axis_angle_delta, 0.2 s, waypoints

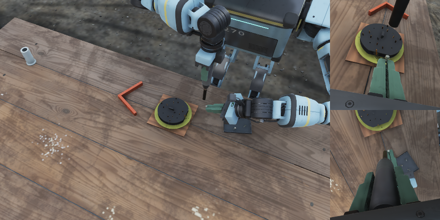R 481 -40 325, 0 0 -100, -100 6 0, 31. L 473 -13 128, 0 -86 -50, -100 -3 5, 2. Base. Camera 1141 148 1068, -51 -27 -82, -44 90 -3

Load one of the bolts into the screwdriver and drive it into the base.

right position: 0.0 -0.1 -0.6; rotation: 0.36 0.93 -0.03 0.2; gripper: 0.0
left position: 0.5 -1.1 1.0; rotation: -0.94 -0.31 -0.15 6.6; gripper: 0.0
